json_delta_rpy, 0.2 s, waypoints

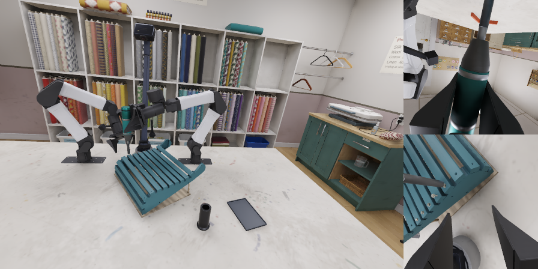R 114 -96 101, 49 39 -78, 6 -91 -41, 62. L 171 -58 230, 41 -87 -26, 90 43 1, 37. Camera 990 135 556, -91 18 -37, 15 98 11

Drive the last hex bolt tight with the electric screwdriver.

{"right": {"position": {"x": -0.2, "y": 0.4, "z": 0.5}, "rotation": {"roll": -0.1, "pitch": -0.9, "yaw": 0.4}}, "left": {"position": {"x": 1.4, "y": -4.3, "z": 20.0}, "rotation": {"roll": -2.3, "pitch": -0.5, "yaw": 0.0}, "grip": 0.37}}
